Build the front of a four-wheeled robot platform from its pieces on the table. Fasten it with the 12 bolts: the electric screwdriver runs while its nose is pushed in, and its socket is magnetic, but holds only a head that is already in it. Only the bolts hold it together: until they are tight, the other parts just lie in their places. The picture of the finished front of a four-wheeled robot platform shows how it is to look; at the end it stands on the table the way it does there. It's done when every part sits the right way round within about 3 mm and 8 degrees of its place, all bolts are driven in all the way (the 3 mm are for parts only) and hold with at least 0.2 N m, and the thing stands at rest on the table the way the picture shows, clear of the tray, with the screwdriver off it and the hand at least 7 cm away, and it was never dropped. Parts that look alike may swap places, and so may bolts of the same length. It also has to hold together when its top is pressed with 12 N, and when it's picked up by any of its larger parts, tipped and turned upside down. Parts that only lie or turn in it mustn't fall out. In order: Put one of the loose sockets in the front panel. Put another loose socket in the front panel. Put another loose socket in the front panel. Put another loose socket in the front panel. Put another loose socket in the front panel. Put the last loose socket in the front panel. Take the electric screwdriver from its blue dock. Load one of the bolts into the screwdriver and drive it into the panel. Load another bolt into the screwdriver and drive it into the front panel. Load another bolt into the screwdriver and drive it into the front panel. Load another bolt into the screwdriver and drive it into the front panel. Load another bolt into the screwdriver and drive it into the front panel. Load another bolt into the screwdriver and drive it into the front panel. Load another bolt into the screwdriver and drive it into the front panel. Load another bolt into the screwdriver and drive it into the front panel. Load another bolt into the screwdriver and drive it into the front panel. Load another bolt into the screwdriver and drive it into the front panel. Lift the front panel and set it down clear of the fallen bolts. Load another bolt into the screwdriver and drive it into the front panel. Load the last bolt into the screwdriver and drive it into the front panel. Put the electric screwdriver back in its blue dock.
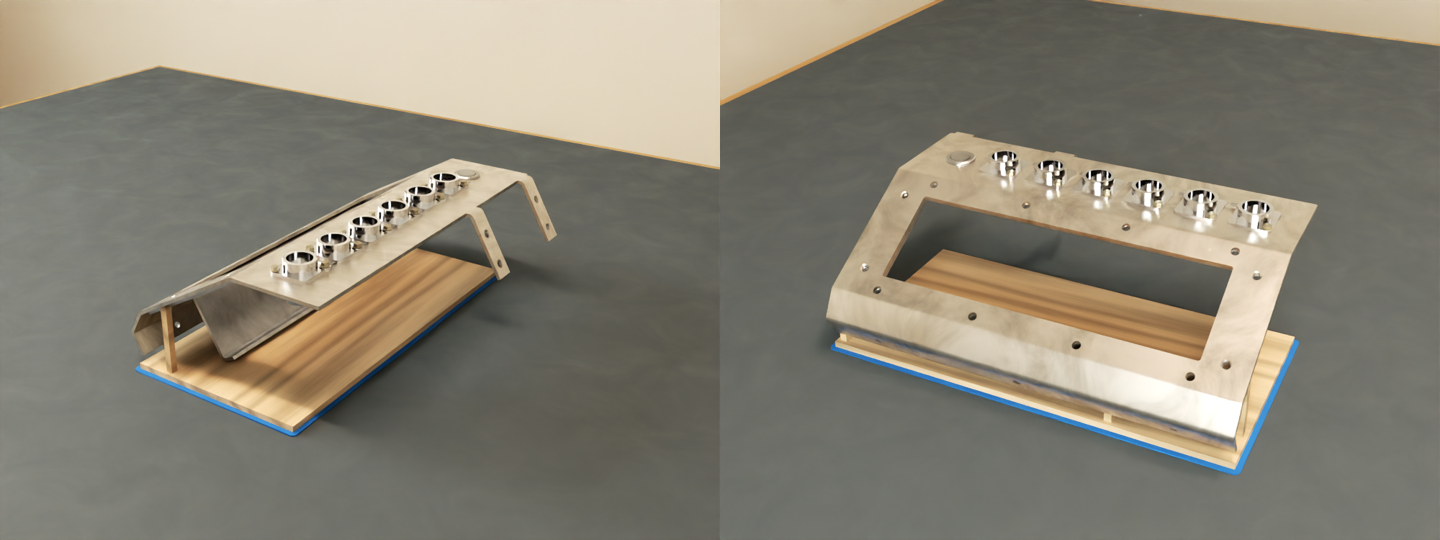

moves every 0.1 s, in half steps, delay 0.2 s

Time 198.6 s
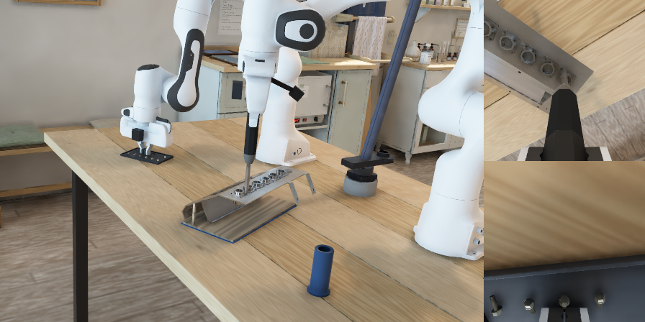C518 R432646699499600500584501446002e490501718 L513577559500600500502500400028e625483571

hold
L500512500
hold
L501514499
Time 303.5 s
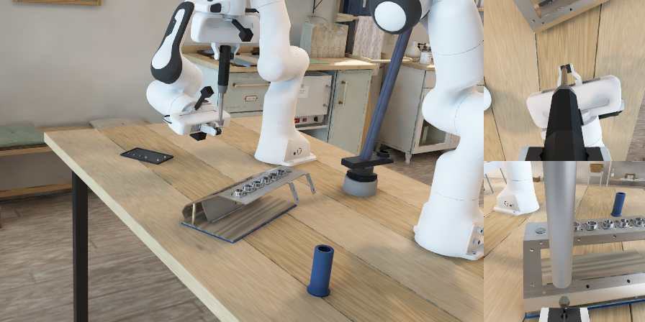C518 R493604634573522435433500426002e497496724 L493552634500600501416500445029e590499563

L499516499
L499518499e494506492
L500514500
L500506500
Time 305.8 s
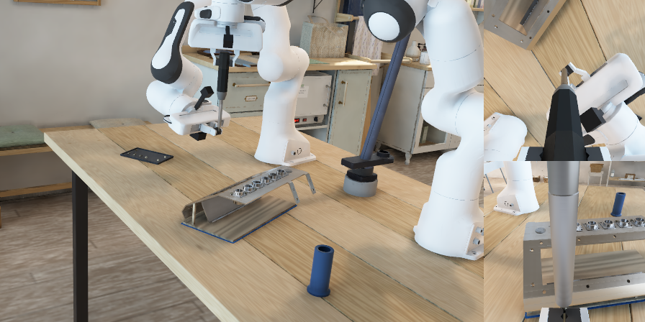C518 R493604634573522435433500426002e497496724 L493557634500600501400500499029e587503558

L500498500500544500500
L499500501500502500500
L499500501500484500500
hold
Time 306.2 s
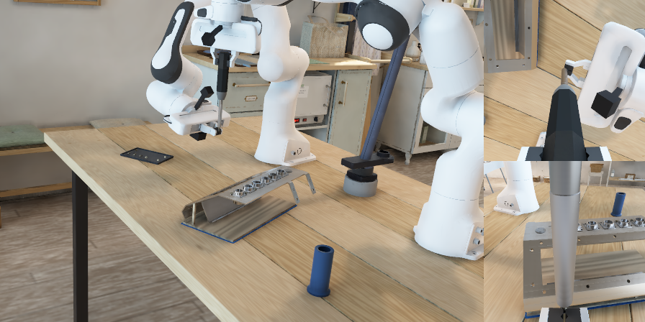C518 R493604634573522435433500426002e497496724 L493557634500600501412500547029e584506556

hold
L501500501499502501500
hold
hold
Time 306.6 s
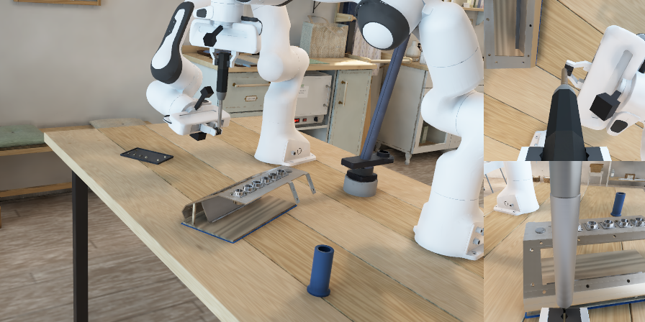C518 R493604634573522435433500426002e497496724 L493557634501600501409500540029e584505556

R500498500
L499498499500490500500
L499498499500468500500
L499500499500446500500e506492505
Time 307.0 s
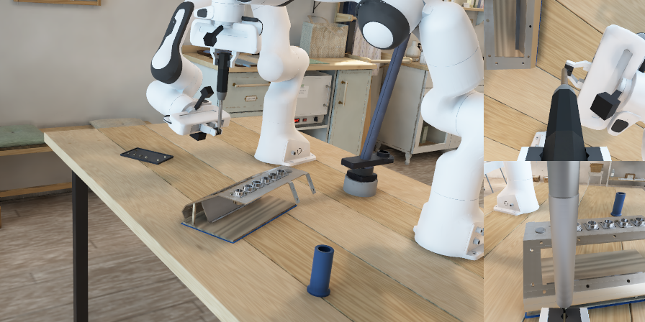C518 R493604634573522435433500426002e497496724 L493557634500600500409500541029e585505557

L500500500500430500500
L500500500500422500500
L500500500499420501500
L501500501499422501500
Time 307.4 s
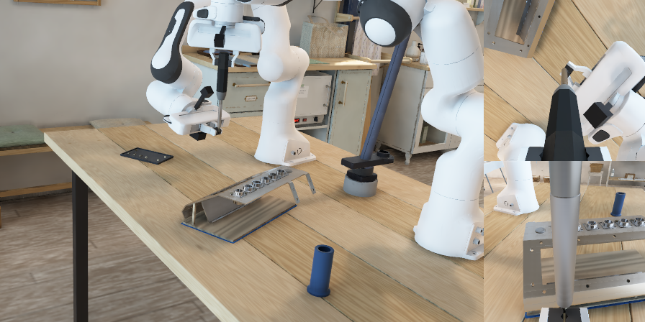C518 R493604634573521435433500426002e497496724 L493557634501600501400501498029e587503559

L500500500499422501500e510488512
L500498500499442501500
L500498500499484501500
L499500499499512501500
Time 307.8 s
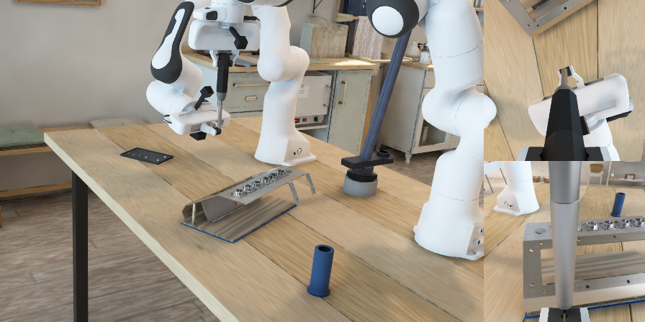C518 R493604634573521435433500426001e497496724 L493557634500600501418500443029e589500562

L499500499500512500500
hold
hold
hold
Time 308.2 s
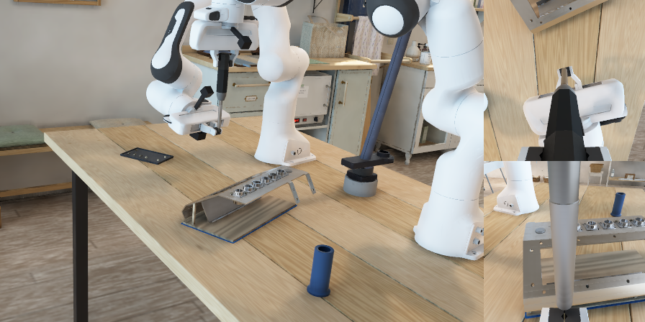C518 R493604634573522435433500426001e497496724 L493557634500600501416500445029e589501561

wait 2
R500500500500500500514
R500502500500500500509
hold
R500500500
hold
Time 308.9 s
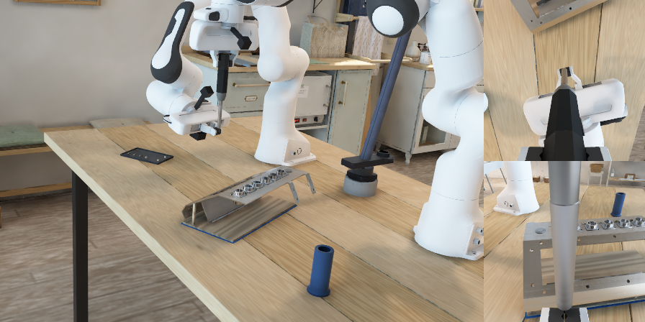C518 R493604634573522435433500426005e497496724 L493557634500600501416500445029e589501561

hold
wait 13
R497500503 L500494497
R491498510 L501482493
R475498521499500501504 L505476477
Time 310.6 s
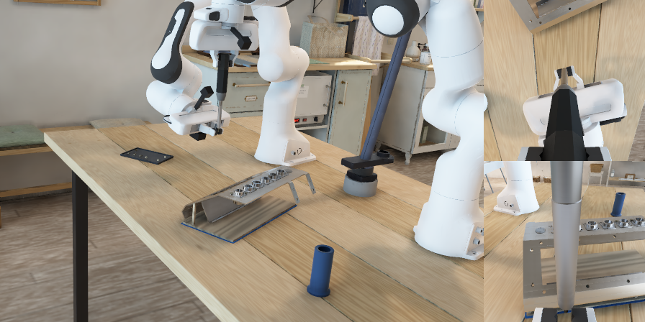C518 R493604634573522435433500426010e497496724 L493557634500600500416500445029e589501562

R458502537499498507500 L512488446
R440510551497496519500 L519506411
R429520560493490543497 L524516394e563466461
R425530564491482563500 L527518391
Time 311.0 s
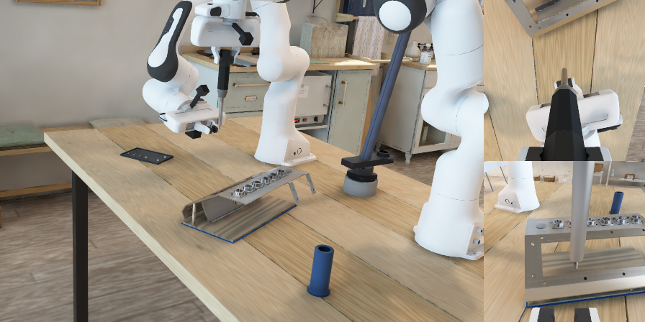C518 R488604639572523435433498425014e497496726 L494554629499600500416499445029e593498560

R422536564490474573500 L528518390
R419538564490468575500 L529518388e564476478
R418540563493462575500 L529518388
R418540563497458574500 L529518388
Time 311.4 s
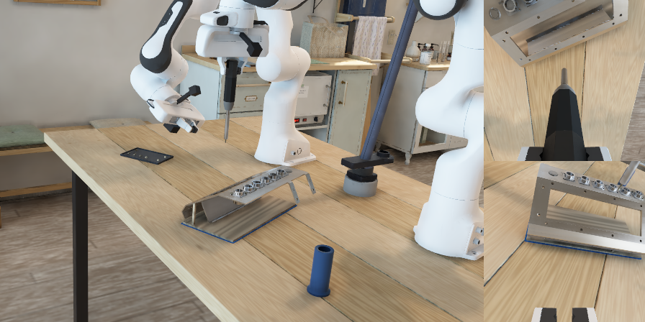C518 R470611654565550442454465418011e502493726 L500559603499600500416499445029e610489552

R418540566501454569500e504498501 L530518391
R419538567506450568500 L530518391
R419538567508446565500 L527522397
R422536564511442562500 L521526416
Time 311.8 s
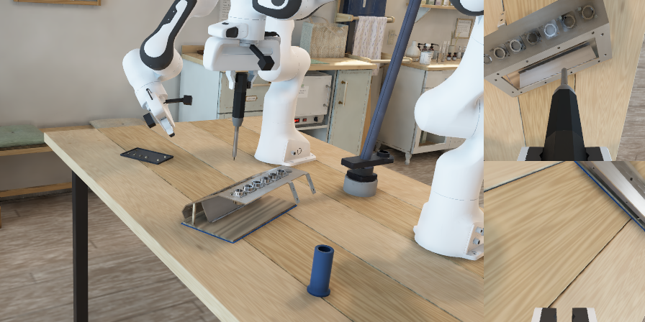C518 R455618666550575456497451413011e502493726 L506563583499600500416499445029e618488545

R421536566515440557500 L511530453
R419536564519438553500 L504528487
R420536563523438549500 L500516500
R429538554523442543500
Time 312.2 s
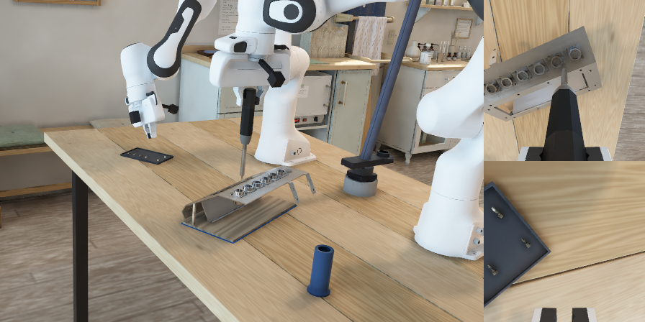C518 R438626680526594478552467421011e500494727 L510568566499600501416500445029e624490536

R451548536517460529500 L499498501
R475556518511480515500
R490550507
R499534501501498501500
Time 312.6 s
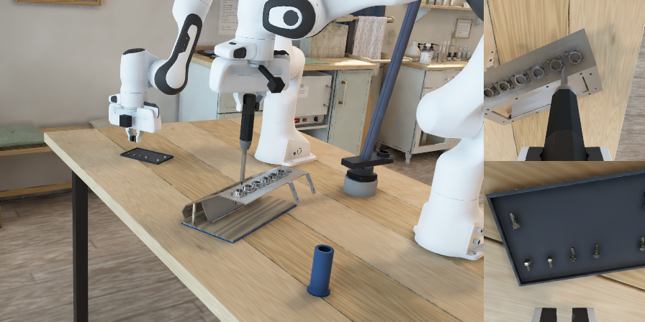C518 R423636692501600498585498447011e491501725 L510571566500600500416500445029e624490537

hold
R501504499
hold
hold
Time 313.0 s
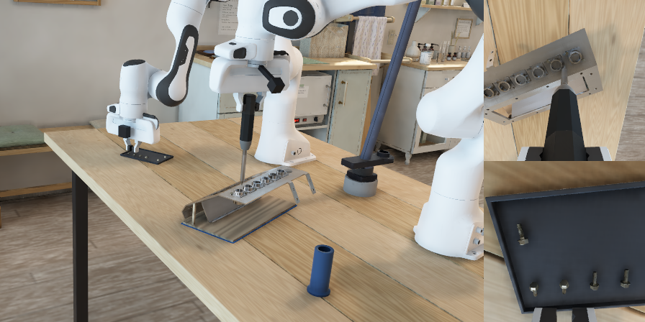C518 R422642692500600500586500449011e487503725 L510571566500600500416500445029e624490537

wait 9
R501504501500498500500 L500502500
R501506501 L499506499
R500508503499498501500 L497510500
R500508503499496501500 L497510500
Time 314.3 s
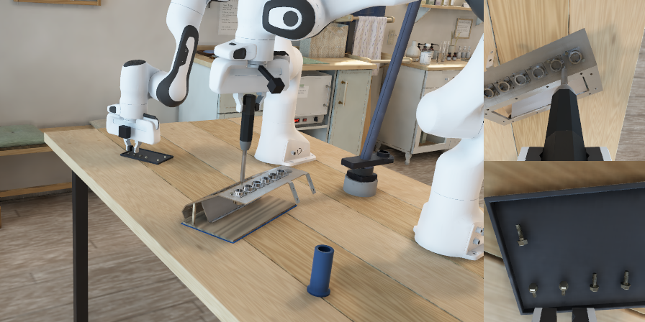C518 R422642692500600500586500450011e487503725 L510571566500600500416500445029e623490537

R502506504
hold
hold
hold
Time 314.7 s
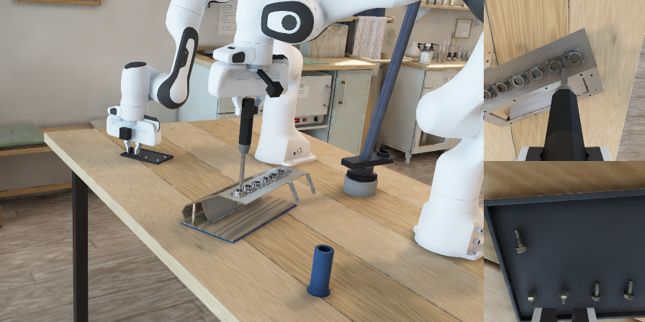C518 R423644693499600499587500451011e486504725 L510573566500600500416500445029e622490537

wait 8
R500502500 L501500501
hold
R501504499 L500500503
hold
R501504501
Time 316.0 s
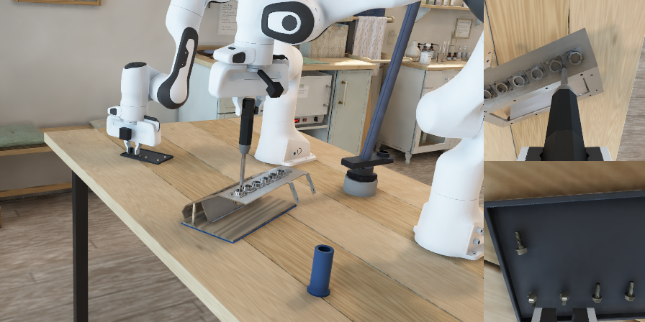C518 R423644693499600499587500451011e486504725 L510573566500600500416500445029e623490537

hold
R500502500501500499500
R499502499
hold
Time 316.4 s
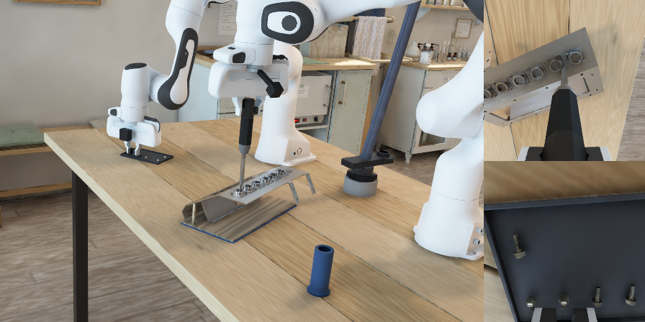C518 R423645693500600500587500451011e486505725 L510573566500600500416500445029e622490537

hold
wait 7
L500500500
L500502500
L500504500
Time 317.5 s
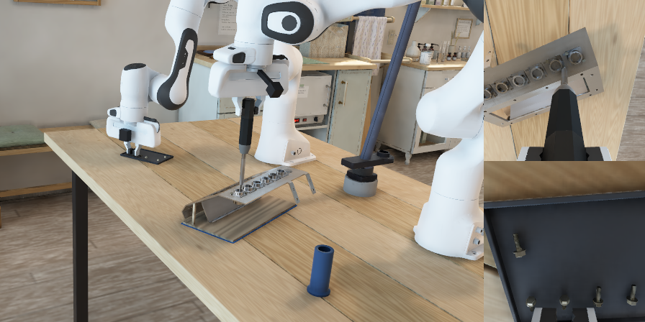C518 R423645693500600500587500451011e486505725 L510573566500600500416500445029e622490537

L500504500
R500502500 L499504499
hold
L500500500
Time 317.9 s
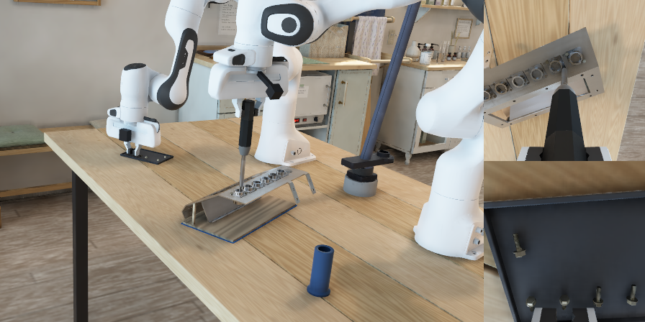C518 R423645693500600500587500451011e486505725 L510574566500600500416500445029e622490537

R500502500
hold
hold
hold
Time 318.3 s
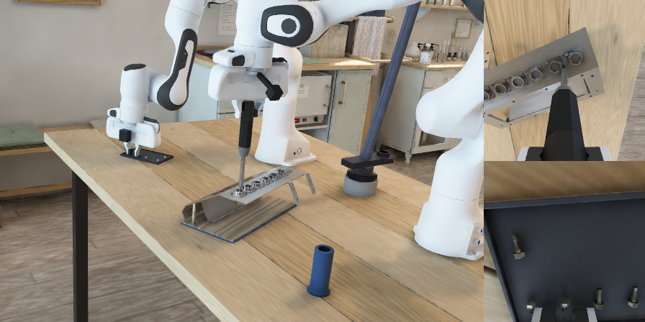C518 R423645693500600500587500451011e485505725 L510575566500600500416500445029e622491537

hold
R500500500499500501500
hold
hold
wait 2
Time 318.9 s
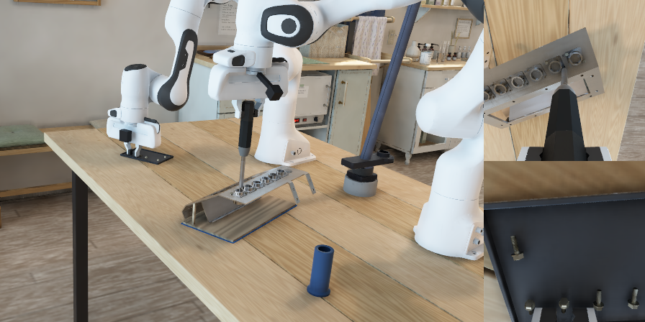C518 R423646693499600499587500451011e485505725 L510575566500600500416500445029e622491537

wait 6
R497502497
hold
R500502497 L501502499
Re499502504
L500502500
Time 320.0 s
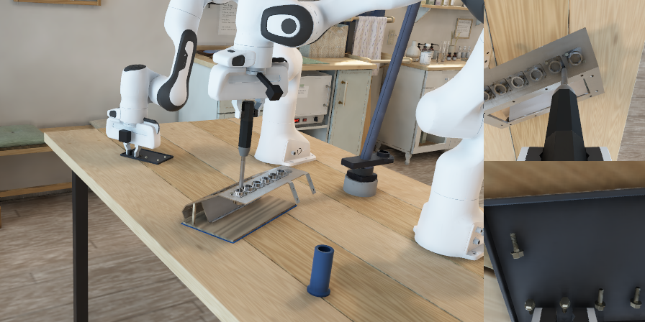C518 R422646693499600499587500451011e485506725 L510575566500600500416500445029e622491537

R499500501
hold
hold
R500500500
L500506500
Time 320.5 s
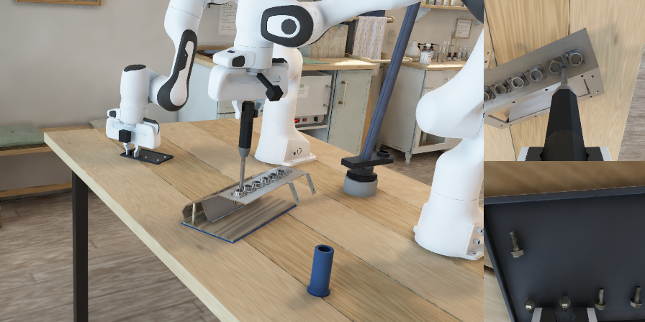C518 R422646692499600499587500451011e485506726 L510575566500600500416500445029e622491537

L500508500
L500510500
hold
L501508501
hold
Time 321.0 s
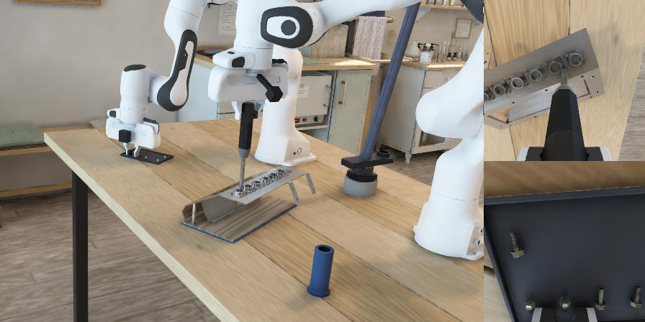C518 R422646692499600499587500451011e485506726 L510576566500600500416500445029e622491537

hold
L501506499501500501500
hold
hold
